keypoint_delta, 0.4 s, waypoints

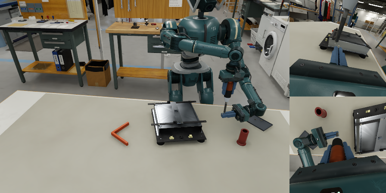R 429 569 943, 0 100 0, -99 0 -12, 34. L 435 721 941, -99 9 -11, -11 0 99, 2. Base. Camera 822, -1 53 85, 100 2 0

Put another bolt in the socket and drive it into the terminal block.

R500499500466499497535499505 L500500500500500496499500505 B500500500
